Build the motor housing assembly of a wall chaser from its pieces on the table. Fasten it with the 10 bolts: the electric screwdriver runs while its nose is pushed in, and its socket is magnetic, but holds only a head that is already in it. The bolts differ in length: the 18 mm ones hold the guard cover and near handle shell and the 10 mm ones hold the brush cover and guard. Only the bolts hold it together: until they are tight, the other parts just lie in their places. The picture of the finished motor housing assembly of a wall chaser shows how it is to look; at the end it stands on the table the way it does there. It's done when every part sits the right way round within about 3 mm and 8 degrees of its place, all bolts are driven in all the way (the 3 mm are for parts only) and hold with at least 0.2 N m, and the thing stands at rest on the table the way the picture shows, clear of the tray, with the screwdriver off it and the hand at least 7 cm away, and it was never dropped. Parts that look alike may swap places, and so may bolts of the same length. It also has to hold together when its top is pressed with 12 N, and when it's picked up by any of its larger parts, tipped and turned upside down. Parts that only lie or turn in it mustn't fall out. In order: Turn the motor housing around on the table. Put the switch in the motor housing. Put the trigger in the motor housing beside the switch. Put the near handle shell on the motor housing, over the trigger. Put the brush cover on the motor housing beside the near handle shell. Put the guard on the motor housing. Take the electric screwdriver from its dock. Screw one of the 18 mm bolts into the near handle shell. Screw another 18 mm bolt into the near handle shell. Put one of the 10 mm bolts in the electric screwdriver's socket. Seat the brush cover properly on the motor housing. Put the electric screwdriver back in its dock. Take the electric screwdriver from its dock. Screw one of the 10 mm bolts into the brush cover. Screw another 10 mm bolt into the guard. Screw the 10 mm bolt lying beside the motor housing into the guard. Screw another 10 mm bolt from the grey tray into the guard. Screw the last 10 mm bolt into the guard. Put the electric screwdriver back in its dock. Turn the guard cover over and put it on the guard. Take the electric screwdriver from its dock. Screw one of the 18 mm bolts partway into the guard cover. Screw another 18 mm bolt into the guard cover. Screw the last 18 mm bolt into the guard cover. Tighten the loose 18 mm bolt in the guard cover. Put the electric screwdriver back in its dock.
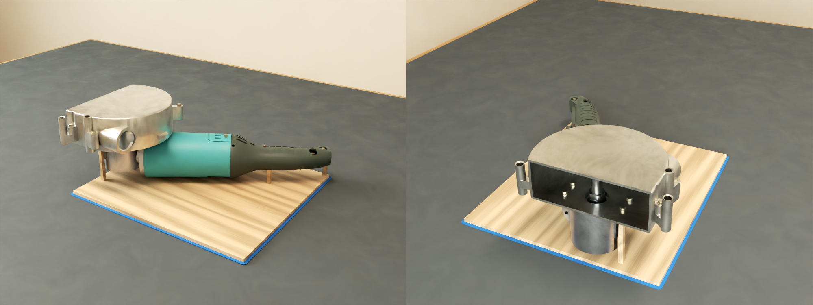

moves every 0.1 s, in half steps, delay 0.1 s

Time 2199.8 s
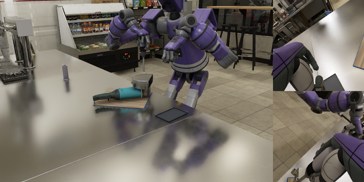C520 R509571634505600500576496435029t515522624i524566625m507566626r490543555e457572694 L542580563500600501576500565007t517469607i518437608m506457574r490460566e618579584

Rt503531490
hold
hold
hold
hold
hold
hold
hold
hold
hold
hold
Rm499486494
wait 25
Rt504531490
hold
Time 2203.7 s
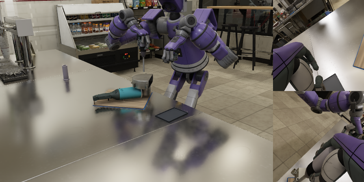C520 R509571634505600500576496435029t515522624i524565625m507566626r490543555e457572694 L542580563500600501576500565007t517469607i518437608m506457574r490460566e618579584

Rm499486495
Rt503531490
hold
Rt502531490
